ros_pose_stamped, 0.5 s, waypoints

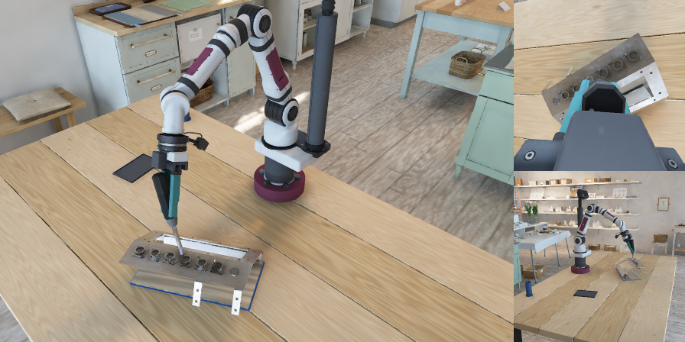R 465 55 232, 39 23 -89, -9 -95 -29, 28. Camera 838 678 850, -59 -55 -59, -68 73 0
pose: {position: {x: 0.4646, y: 0.0546, z: 0.2316}, orientation: {x: -0.970, y: 0.073, z: -0.190, w: 0.135}}
gripper: {position: 0.0279}

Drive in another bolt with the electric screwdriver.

pose: {position: {x: 0.4661, y: 0.0630, z: 0.2324}, orientation: {x: -0.973, y: 0.069, z: -0.190, w: 0.108}}
gripper: {position: 0.0000}
